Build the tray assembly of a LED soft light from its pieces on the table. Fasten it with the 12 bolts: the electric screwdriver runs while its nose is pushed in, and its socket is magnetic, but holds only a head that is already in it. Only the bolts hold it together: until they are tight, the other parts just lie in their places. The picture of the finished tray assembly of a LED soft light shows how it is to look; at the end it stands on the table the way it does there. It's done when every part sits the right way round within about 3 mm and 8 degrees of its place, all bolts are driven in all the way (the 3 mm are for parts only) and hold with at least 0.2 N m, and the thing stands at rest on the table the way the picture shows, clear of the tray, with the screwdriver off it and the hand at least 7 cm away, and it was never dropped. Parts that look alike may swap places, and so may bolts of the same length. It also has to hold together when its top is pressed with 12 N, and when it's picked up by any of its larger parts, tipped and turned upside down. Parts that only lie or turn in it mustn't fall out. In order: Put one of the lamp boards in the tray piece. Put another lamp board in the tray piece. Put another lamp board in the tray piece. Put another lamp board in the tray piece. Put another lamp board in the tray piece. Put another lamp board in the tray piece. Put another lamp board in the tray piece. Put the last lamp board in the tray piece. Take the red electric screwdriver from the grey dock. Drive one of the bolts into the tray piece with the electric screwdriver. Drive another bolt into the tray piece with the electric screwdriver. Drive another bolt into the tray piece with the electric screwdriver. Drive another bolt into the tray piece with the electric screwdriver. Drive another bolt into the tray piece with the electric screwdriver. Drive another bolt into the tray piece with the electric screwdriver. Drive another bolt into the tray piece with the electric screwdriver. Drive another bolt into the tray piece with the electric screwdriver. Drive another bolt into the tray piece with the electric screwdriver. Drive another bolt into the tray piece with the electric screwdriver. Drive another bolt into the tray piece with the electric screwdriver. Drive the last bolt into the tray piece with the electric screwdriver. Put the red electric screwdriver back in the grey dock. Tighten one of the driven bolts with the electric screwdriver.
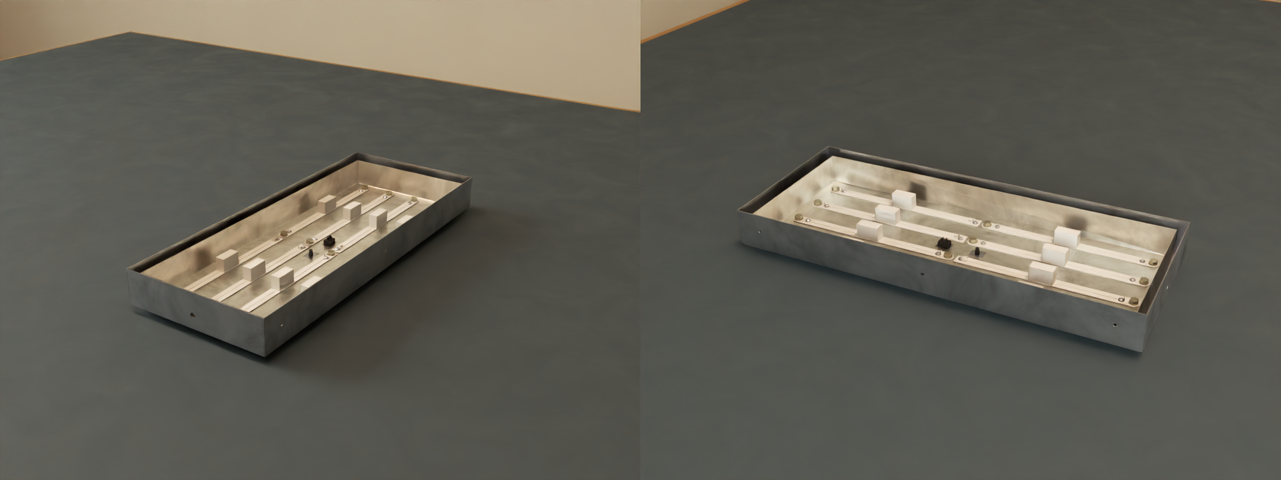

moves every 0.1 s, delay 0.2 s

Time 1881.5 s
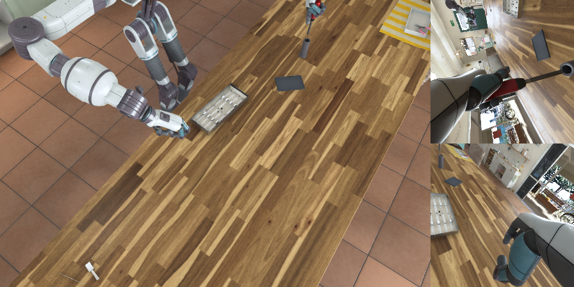C559 R456797440500600500600500492017t525532633i526585635m509555593e333720493 L638793618578542454552497585000t583382598i531451598m507448592e557718752

Li500501492
Lm500499491
Li500501492
hold
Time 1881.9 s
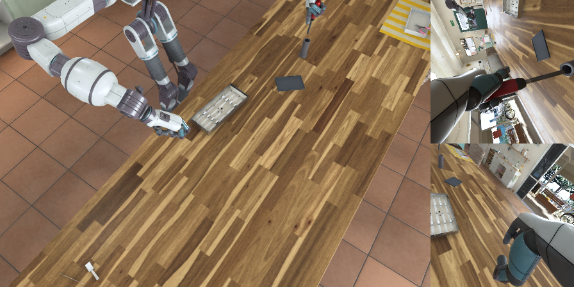C559 R456797440500600500600500492017t525532633i526585635m509555593e333720493 L638793618578542454552497585000t583382598i532452596m507449591e557718752

Lm500498491
Li500501492
Lm500498491
Lm500498491
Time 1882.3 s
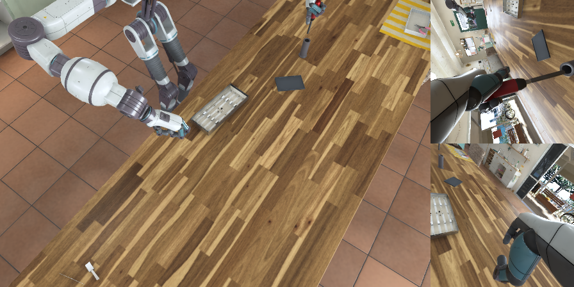C559 R456798440500600500600500492017t525532633i526585635m509555593e333720493 L638793618578542454552497585000t583382598i532453595m507451590e557718752

Li499500492m500498491
Lm500498491
Li500500492
Lm500497490
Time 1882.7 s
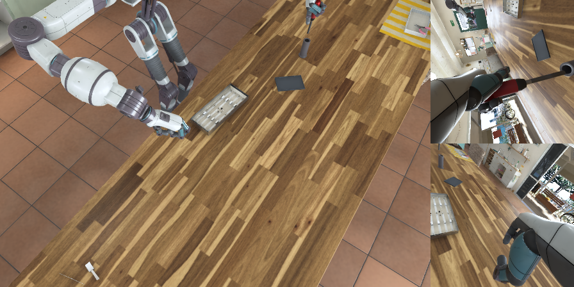C559 R456798440500600500600500492017t525532633i526585635m509555593e333720493 L638793618578542454552497585000t584382598i532455594m507452589e557718752

Li500500492
Lm500497490
hold
Li500500492
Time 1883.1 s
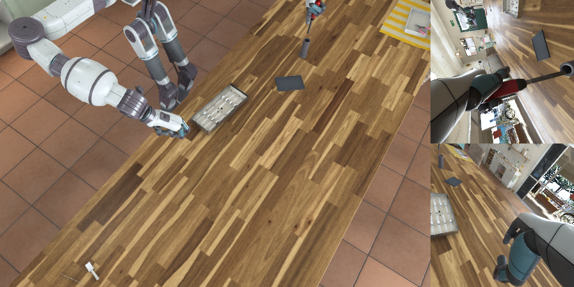C559 R456798440500600500600500492017t525532633i526585635m509555593e333720493 L638793618578542454552497585000t584382598i532455592m508453588e557718752

Lm500497490
hold
Li500500492
hold
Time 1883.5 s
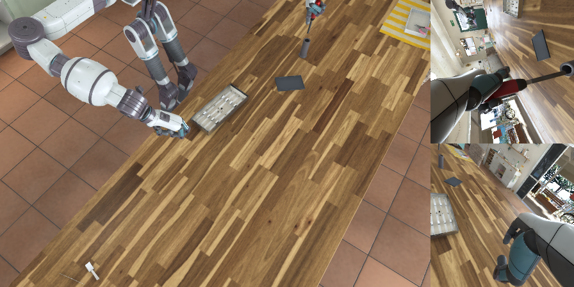C559 R456798440500600500600500492017t525532633i526585635m509555593e333720493 L638793618578542454552497585000t584382598i532456591m508453588e557718752

hold
hold
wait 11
L498497498
L495493494
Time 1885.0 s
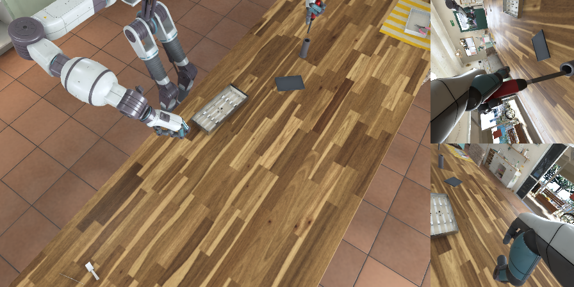C559 R456798440500600500600500492017t525532633i526585635m509555593e333720493 L638793618578542454552497585000t584382598i532456591m508454587e557718752

L488486488501499501500
L480479481
L474475474502498501500m500497490
L470475469503496501500
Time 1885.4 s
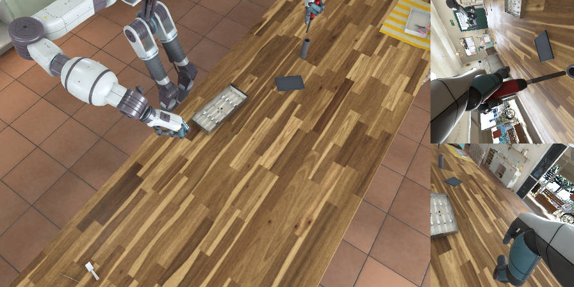C559 R457797441500600500600500492017t525532633i526585635m509555593e333720493 L635789615578542454551497586000t584382598i532456591m508454587e557717752

L470477464505494501500e511493484
L471480462506492502500i500500493
L472483461507491503500
L473484460508488504500
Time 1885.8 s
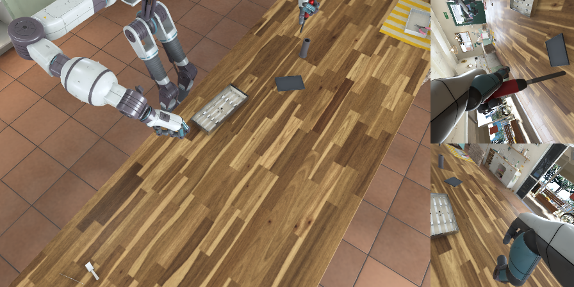C559 R456798441500600500600500492017t525532633i526585635m509555593e333720493 L623779602581545462546493589000t584382598i532457590m508455586e560714748

L475489459510486505500i500500492m499496490
L477491459511484506500
L479492460511482507500
L481494461511481508500m500496490
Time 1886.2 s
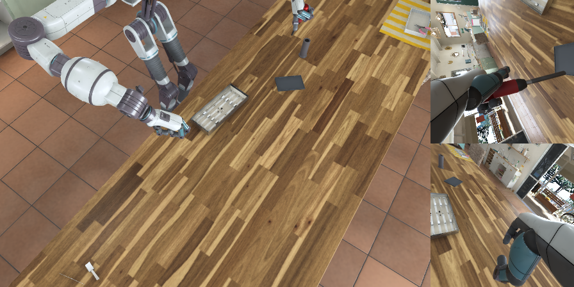C559 R456797441500600500600500492017t525532633i526585635m509555593e334720493 L613774586583553482530484594000t584382598i532457590m507455586e569707731

L482497463511481509500
L482498466511481510500
L481500469510480511500m500496490
L482502471509480511500
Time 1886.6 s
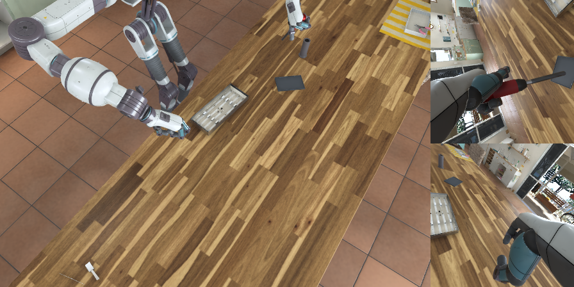C559 R456798440500600500600500492017t525532633i526585635m509555593e334720493 L605773572577562513508471595000t584382598i532457589m507455585e578695700

L483504474508480512500
L483505476507480513500m500496490
L481506479506481514500e495500452
L479507481505481514500
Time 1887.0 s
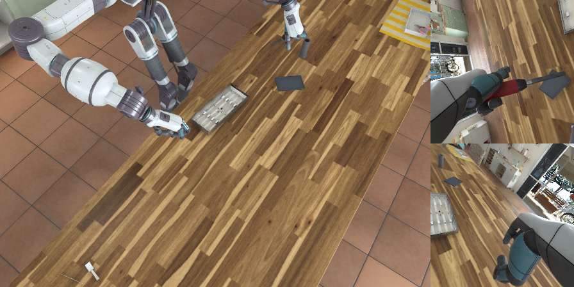C559 R456798440500600500600500492017t525532633i526585635m509555593e334720493 L597774562559569541486459590000t584382598i532457589m507456585e578690672

L477507483504481514500
L473512485504481514500i500500493
L472512487502481514500
L470513489501481515500e498513481
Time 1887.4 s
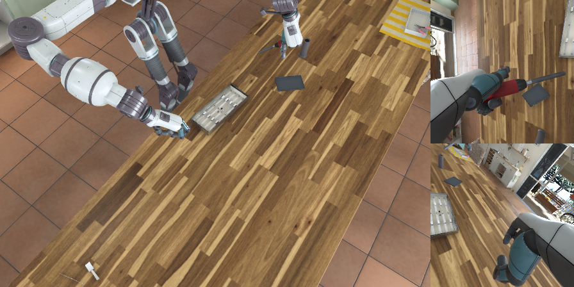C559 R456798440500600500600500492017t525532633i526585635m509555593e334720493 L586778555531575559472448581000t584382598i532457589m507456584e577691654

L468514491500481515500
L465514492499481515500i500500493
L462517492498481515500m500496490
L459516490497481515500e504520498
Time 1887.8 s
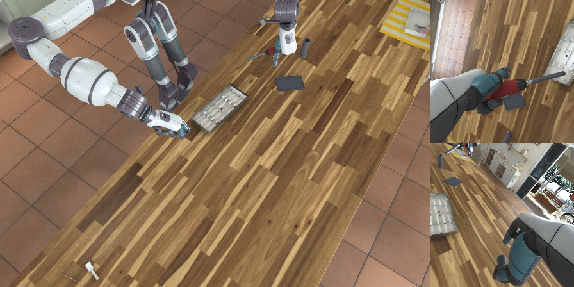C559 R457797440500600500600500492017t525532633i526585635m509555593e333719493 L572784550498577564463440571000t584382598i532458589m507456584e576697645

L456515488496481515500
L454516487495482515500i500500493
L452514485494483514500e503519501
L450513482494485512500
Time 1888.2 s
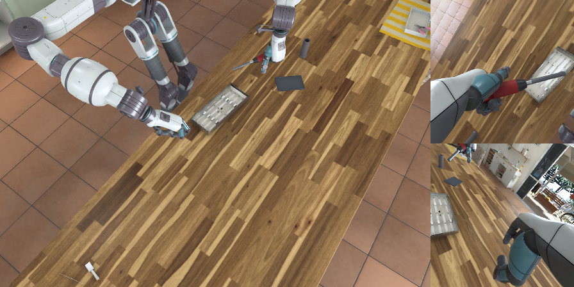C559 R457798440500600500600500492017t525532633i526585635m509555593e334720493 L553791546466575557458434562000t584382598i532458589m507456584e577706642

L450511479494487510500
L452509477495488509500
L455505474495490507500e495510484
L456503470495493505500
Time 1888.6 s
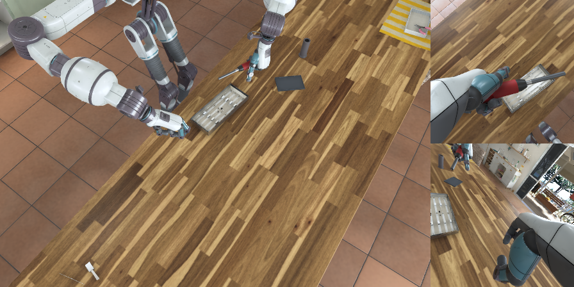C559 R456798441500600500600500492017t525532633i526585635m509555593e334720493 L531796537444571542456431558000t584382598i532458588m507456583e577714640

L458501469496495503500
L461501471497496502500e488504471
L470499475498498501500
L480498483
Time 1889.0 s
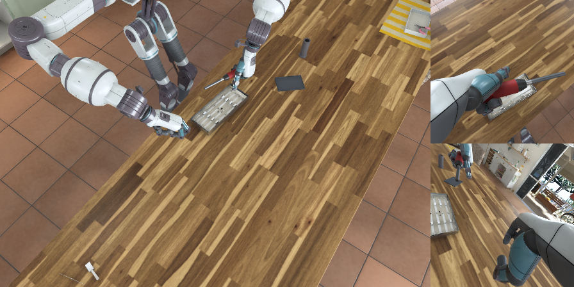C559 R456798441500600500600500492017t525532633i526585635m509555593e334720493 L513798524435568534455430556000t584382598i532458588m507456583e574718630

L490499491
L497499497
hold
hold
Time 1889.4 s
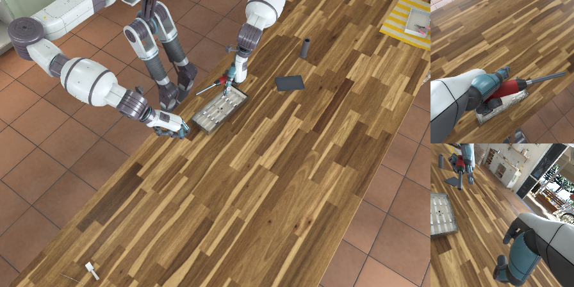C559 R456798440500600500600500492017t525532633i526585635m509555593e334720493 L505798518435568533455430556000t584382598i532458588m507456583e570718622

hold
hold
hold
hold
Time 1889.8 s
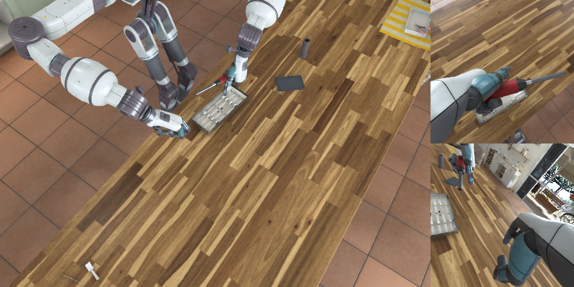C559 R456798440500600500600500492017t525532633i526585635m509555593e334720493 L505798518435568532455431556000t584382598i532458588m507456583e570719622

L500499500499500499500
hold
L500499500499500500500
hold
hold
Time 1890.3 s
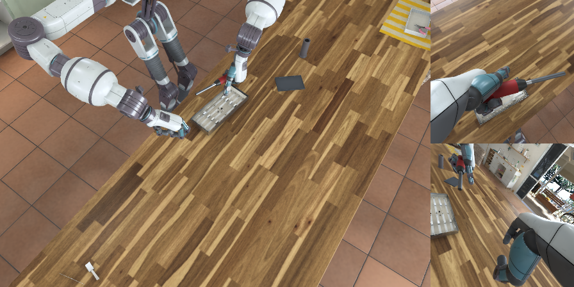C559 R456798440500600500600500492017t525532633i526585635m509555593e334720493 L505798518435569532455431557000t584382598i532458588m507456583e570718622

hold
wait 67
L502499502
L506498506
L513497512
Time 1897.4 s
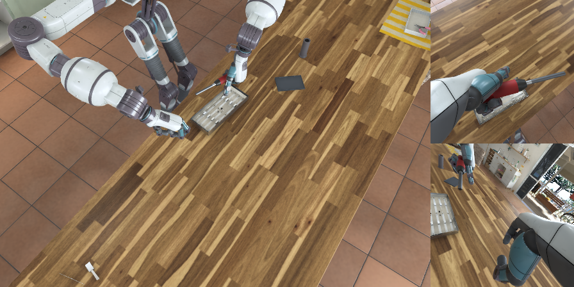C559 R456798440500600500600500492017t525532633i526585635m509555593e334720493 L505798518435569532455431557000t584382598i532458588m507456583e570719622

L524496520499503500500e510496522
L534496525499507500500
L543497525500511499500
L549499521500516499500
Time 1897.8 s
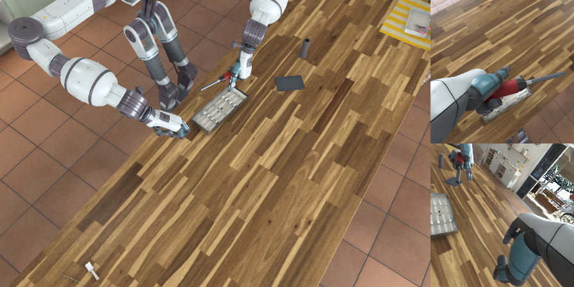C559 R456798440501600500600499492017t525532633i526585635m509555593e333720493 L513797524436569533457431558000t584382598i532458588m507456583e573718628

L552496513501521498500e503501506
L553493506501525495500
L551489499501528492500
L547487496501529489500m500496490e490486480
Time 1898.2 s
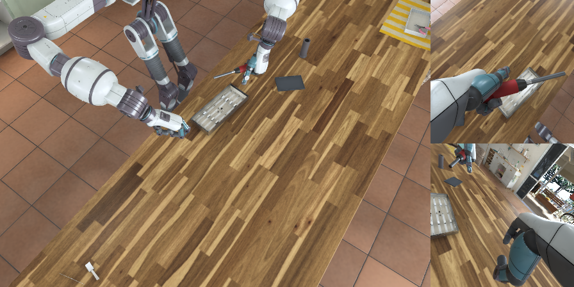C559 R457797441500600500600500492017t525532633i526585635m509555593e334720493 L534796533447570548471432567000t584382598i532458588m507457583e576719636

L542488494500529486500
L535491493498529483500i500500493
L526497492496529481500e493482487
L517498490494528479500
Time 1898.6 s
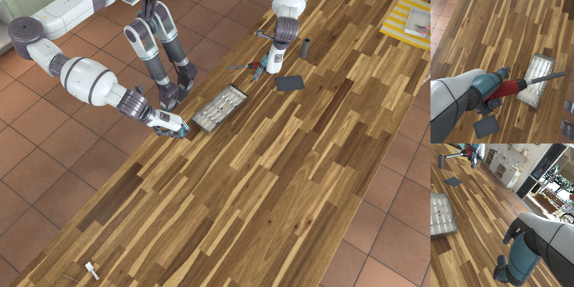C559 R456797440500600500600500492017t525532633i526585635m509555593e333719493 L554791532482576563489435575000t584382598i532458588m507457583e573714630

L506498488491526478500i500500493
L497501490489525479500
L490501493487523479500e501482509
L485502496484522479500
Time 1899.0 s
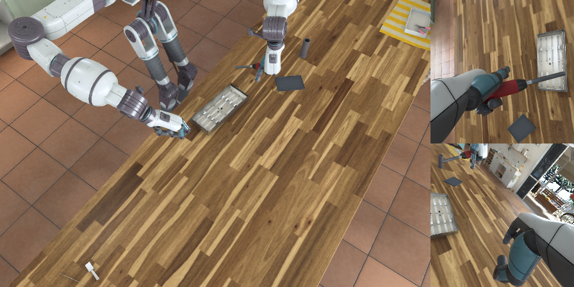C559 R457798440500600500600500492017t525532633i526585635m509555593e334719493 L563792528528579554501443582000t584382598i532458588m507457583e571708627

L479502500482522480500
L476503505480521481500
L474505511479520483500i500500493
L474508516478520484500
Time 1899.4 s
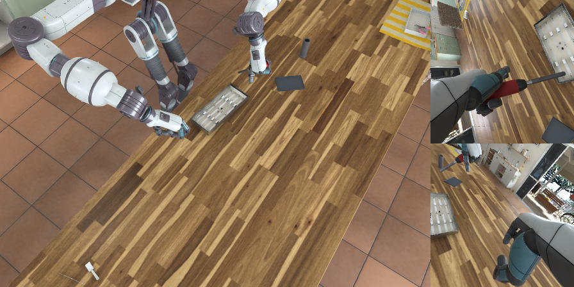C559 R456798440500600500600500492017t525532633i526585635m509555593e334719493 L558793526564573523513460591000t584382598i532458588m507457582e572702632

L476512519478518486500m500496490e515528531
L478517522479516488500i500500493
L481524523479515490500
L485533523480514491500i500500493e511559536
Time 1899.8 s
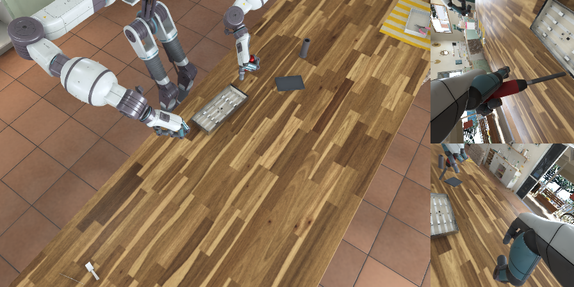C559 R456798441500600500600499492017t525532633i526585635m509555593e334719493 L549796530580557484531484594000t584382598i532459587m507457582e577708643

L489540520484510493500
L493544514490507495500i500500493m500495490e501549518
L497540507495504498500
L498532502e497524501
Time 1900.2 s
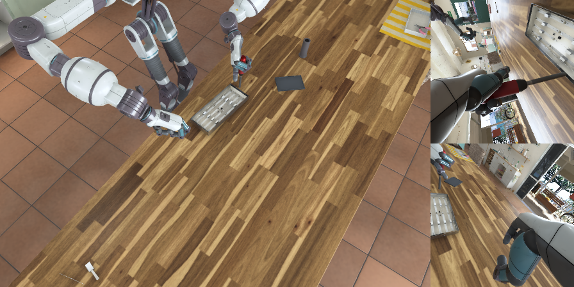C559 R457797441500600500600500492017t525532633i526585635m509555593e334720493 L544809538581541459544502590000t584382598i532459587m507458581e582730657

L498523500i500499493
L499514500m500495491
L500506500
hold
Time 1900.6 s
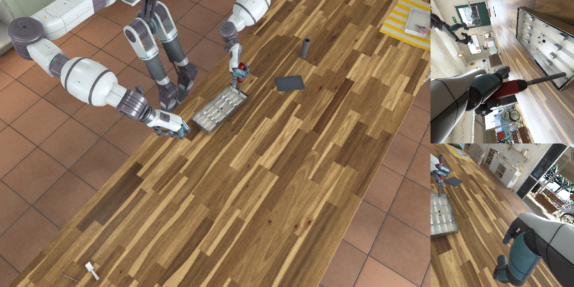C559 R456798440500600500600500492017t525532633i526585635m509555593e333720493 L543821539581538455547504588000t584382598i532459586m507458580e581743658

hold
hold
L500500500501500501500
hold
hold
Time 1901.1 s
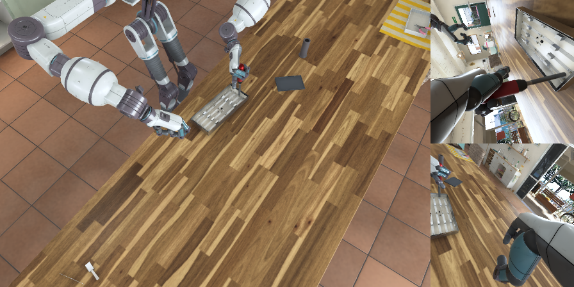C559 R456797440500600500600500492017t525532633i526585635m509555593e334720493 L543822539581538455547504588000t584382598i532459586m507458580e581744658

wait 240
L499500501
L499502501
L499503502
L500503501
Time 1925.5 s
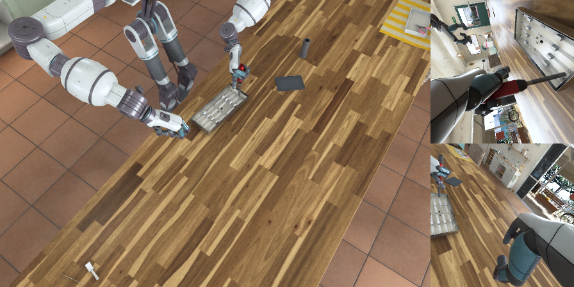C559 R456798440500600500600500492017t525532633i526585635m509555593e334720493 L543823539581539456547504588000t584382598i532459586m507458580e581744658

L500502501
L500502500
hold
L500501500
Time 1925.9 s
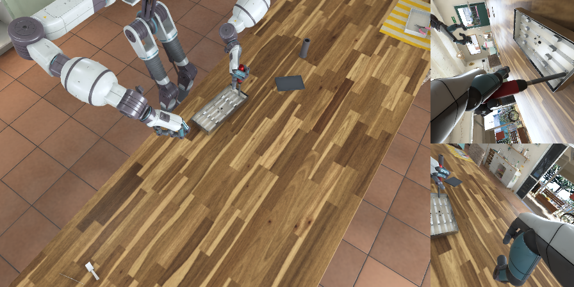C559 R456798440500600500600500492017t525532633i526585635m509555593e334720493 L543824539581539456547504588000t584382598i532459586m507458580e581745659

hold
hold
hold
hold
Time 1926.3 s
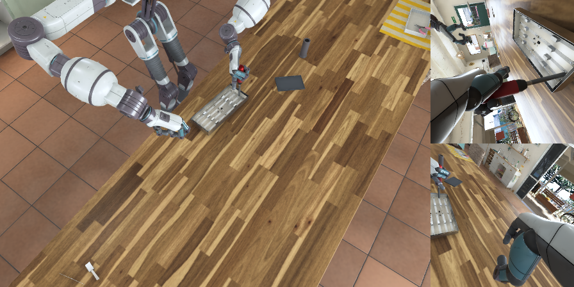C559 R456798440500600500600500492017t525532633i526585635m509555593e334720493 L543825539581539456547504588000t584382598i532459586m507458580e580745659

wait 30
L499500500
L499501500
L500502500
hold
L500501500
L500502500e500499497
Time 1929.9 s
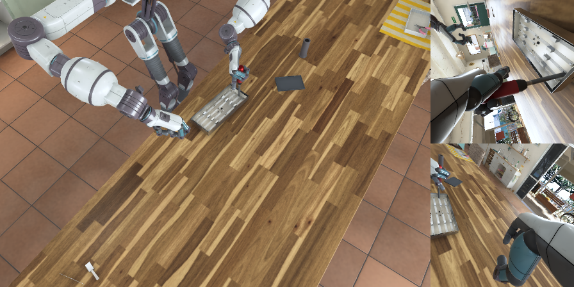C559 R456798440500600500600500492017t525532633i526585635m509555593e334720493 L543825539581539455547504588000t584382598i532459586m507458580e580746659

L501503499
L501502499
L501503500t500501501
Lm500495491
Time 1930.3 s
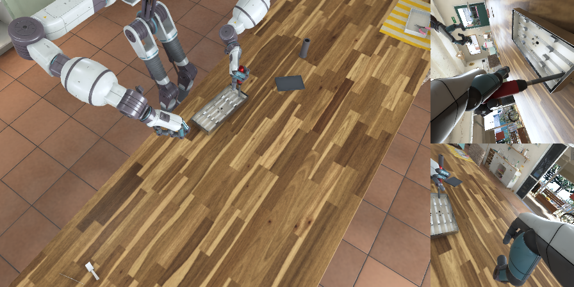C559 R456798441500600500600500492017t525532633i526585635m509555593e334720493 L543826539581539455547504588000t584382598i531459586m507458580e580746658

L501503500
L501503499
L501504499
Li500499493m500495491
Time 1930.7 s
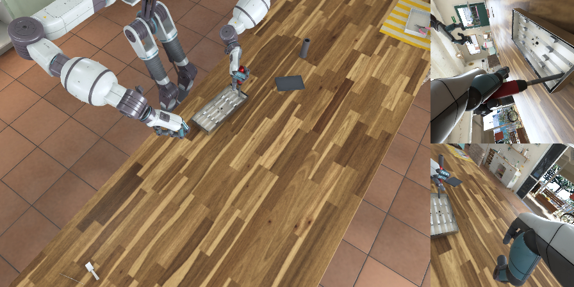C559 R456798441500600500600500492017t525532633i526585635m509555593e334720493 L544826539580540456547504588000t583381598i531459586m507458580e580746658

L501503500m500494491
hold
hold
hold
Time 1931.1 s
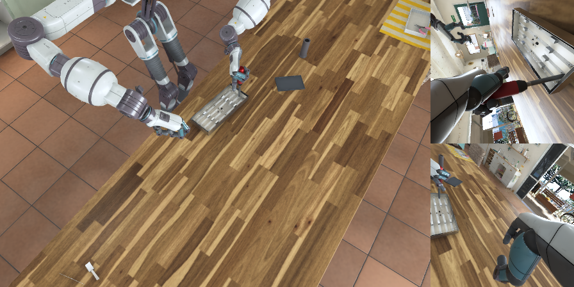C559 R456798441500600500600500492017t525532633i526585635m509555593e334720493 L544827539580541456546504589000t582381598i531460585m507460578e580746658

hold
hold
hold
L502502498501500499500
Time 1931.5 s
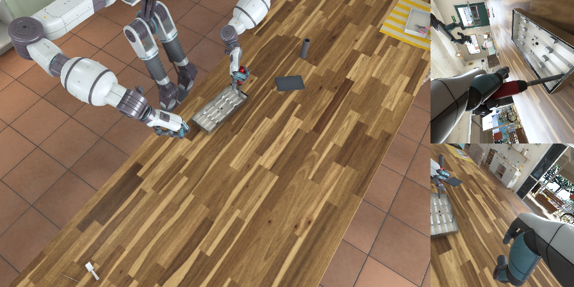C559 R456798441500600500600500492017t525532633i526585635m509555593e334720493 L544827539580541456547504588000t582381598i531460585m507460578e580746658

L503500493504500501500
L506502486509500503500
L509506480514500505500e497470473
L511509476518500507500m500494491
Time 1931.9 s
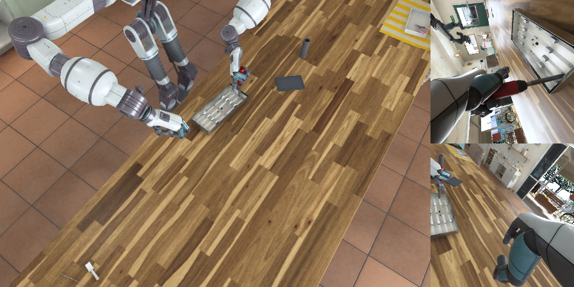C559 R456797441500600500600500492017t525532633i526585635m509555593e334720493 L544827538579543457547502588000t582381598i531460585m507460578e581744657

L511511474519500508500
L511513476518500509500
L511513480517500508500
L509508485513500506500e489471469
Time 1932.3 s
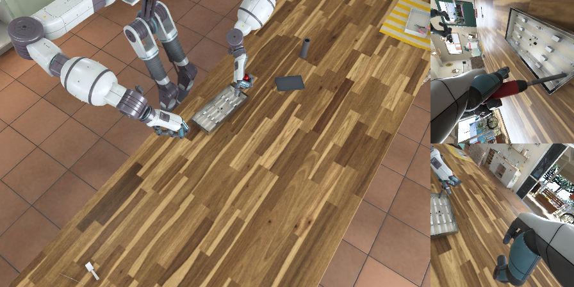C559 R456798440500600500600500492017t525532633i526585635m509555593e334719493 L548831529575559469547486587000t583382598i531460585m507460578e579731644

L505499491
L503491494
L502486495500500501500
L502487495
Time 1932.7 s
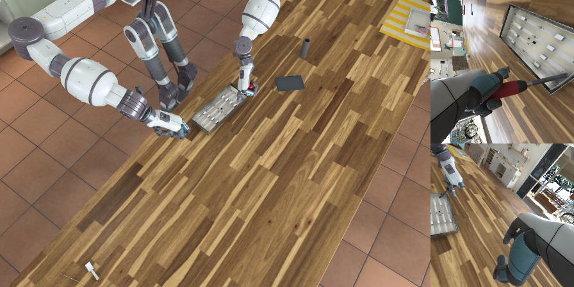C559 R456798440500600500600500492017t525532633i526585635m509555593e334720493 L551835523570569480549475584000t583382598i531460585m507460578e575721632

L502490496e498490497
L501494497
hold
hold
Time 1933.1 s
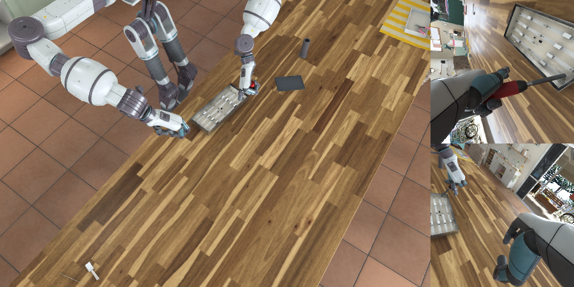C559 R456797441500600500600500492017t525532633i526585635m509555593e334720493 L552830521569569480549475584000t583382598i531460585m507460578e574716632

L500499500
hold
hold
hold
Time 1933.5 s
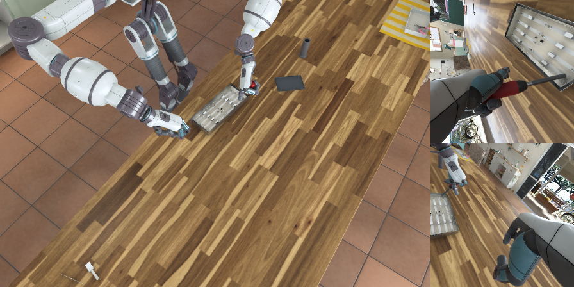C559 R456797440500600500600500492017t525532633i526585635m509555593e333720493 L552830520569569480549475584000t583382598i531460585m507460578e574716631

hold
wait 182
L499496500
L500490501
L503480504e500482507
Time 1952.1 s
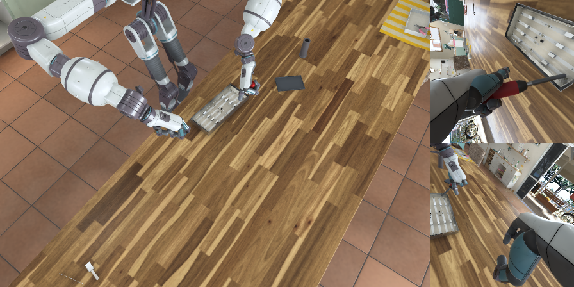C559 R456798440500600500600500492017t525532633i526585635m509555593e333720493 L552830520569569480549475584000t583382598i531460585m507460578e574716631

L509469509499501501500e503472517
L517464517498503502500
L525469526498505502500
L531473531496508503500e512481558
